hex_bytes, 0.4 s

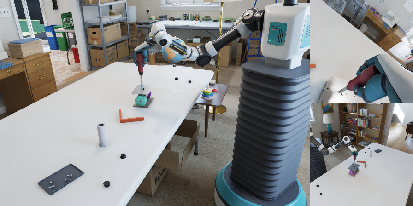R -100 419 1428, -6 100 1, -91 -6 41, 23, tips 16 30 124, 23 67 126, 6 68 124, -10 43 56, -22 42 51. Base. Camera 682, -2 43 90, 100 4 0

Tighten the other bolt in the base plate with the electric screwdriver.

8027FA831800800800EC480C7FE7F4800800800800800800800800800800800800800800800
